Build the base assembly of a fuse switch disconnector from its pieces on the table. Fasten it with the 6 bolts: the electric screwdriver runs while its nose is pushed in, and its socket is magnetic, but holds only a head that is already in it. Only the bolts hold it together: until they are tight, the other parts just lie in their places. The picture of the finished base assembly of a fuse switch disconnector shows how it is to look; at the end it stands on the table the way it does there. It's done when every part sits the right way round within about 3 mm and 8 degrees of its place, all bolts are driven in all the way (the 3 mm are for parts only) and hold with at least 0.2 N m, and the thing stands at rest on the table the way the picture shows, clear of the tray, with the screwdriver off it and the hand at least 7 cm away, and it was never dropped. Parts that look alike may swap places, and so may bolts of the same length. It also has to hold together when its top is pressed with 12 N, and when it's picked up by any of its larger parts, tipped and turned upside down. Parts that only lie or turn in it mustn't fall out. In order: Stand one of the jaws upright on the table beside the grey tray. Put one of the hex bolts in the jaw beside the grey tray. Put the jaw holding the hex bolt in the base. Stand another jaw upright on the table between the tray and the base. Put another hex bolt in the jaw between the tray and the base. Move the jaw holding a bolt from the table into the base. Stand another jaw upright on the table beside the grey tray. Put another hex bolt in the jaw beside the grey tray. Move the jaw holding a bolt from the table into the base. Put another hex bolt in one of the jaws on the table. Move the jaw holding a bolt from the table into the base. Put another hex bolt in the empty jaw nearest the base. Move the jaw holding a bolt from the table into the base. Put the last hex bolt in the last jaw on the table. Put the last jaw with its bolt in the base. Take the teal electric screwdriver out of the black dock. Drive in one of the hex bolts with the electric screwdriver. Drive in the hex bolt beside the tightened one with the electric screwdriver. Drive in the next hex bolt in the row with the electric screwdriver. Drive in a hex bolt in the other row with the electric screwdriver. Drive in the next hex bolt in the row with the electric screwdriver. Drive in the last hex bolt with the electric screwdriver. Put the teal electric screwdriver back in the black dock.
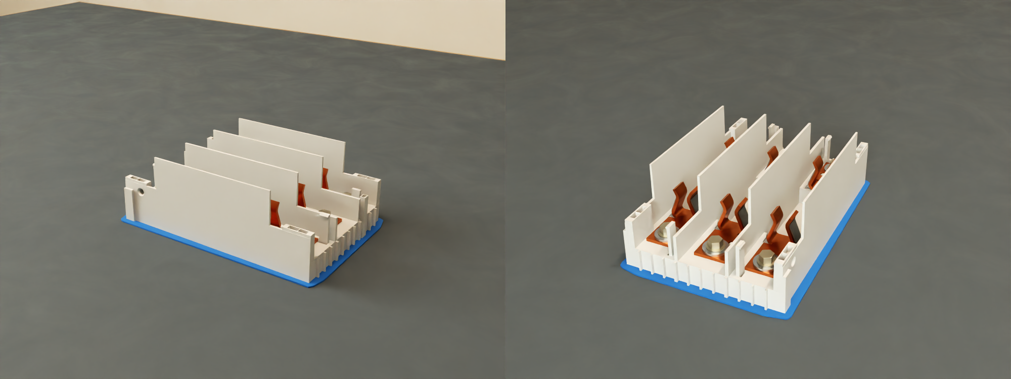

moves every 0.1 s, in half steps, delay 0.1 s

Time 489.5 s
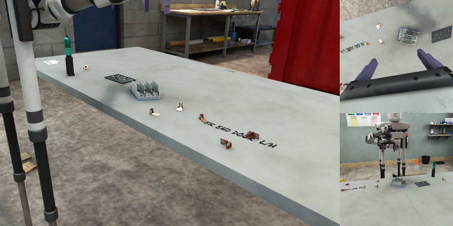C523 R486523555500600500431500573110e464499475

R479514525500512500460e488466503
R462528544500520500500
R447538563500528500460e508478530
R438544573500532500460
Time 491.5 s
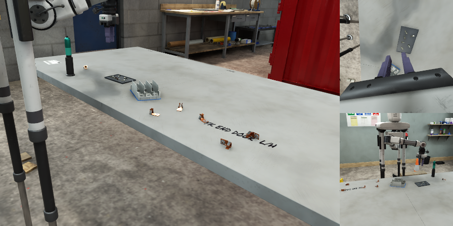C523 R425567628501600499537500593028e469496550

R436546579502534500500
R434546580502534500500
R430548580500534500500
R434546578502536500500
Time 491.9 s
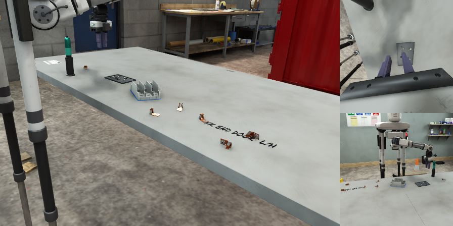C523 R411577644501600499559500581028e460501570

R436544575502536500500
R438542575502536500500
R436544577502536500500
R438546577502534500500
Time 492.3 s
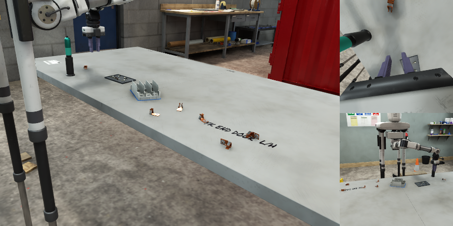C523 R398586659501600499577500563028e447507587

R438548575500534500500
R438548575500534500500
R440548573502534500500
R453548563502528500500
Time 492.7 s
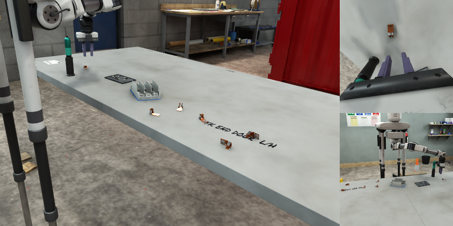C523 R385596675501600499590500543028e430517600

R466548546502520500500
R483542527502510500500
R493532512502504500500
R500518502
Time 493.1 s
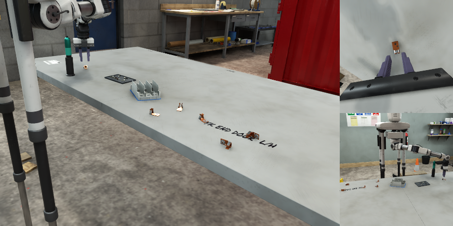C523 R380604681501600499594500534028e421523604

hold
hold
hold
hold
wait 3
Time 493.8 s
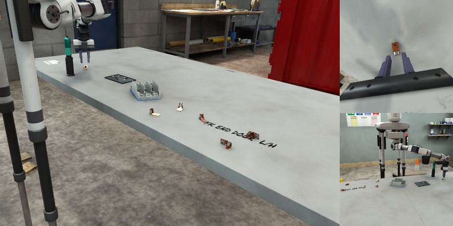C523 R380605681501600500594500534028e421524604

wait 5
R500500502
R500502504
R500508504500502500500
R500514504
R500518504
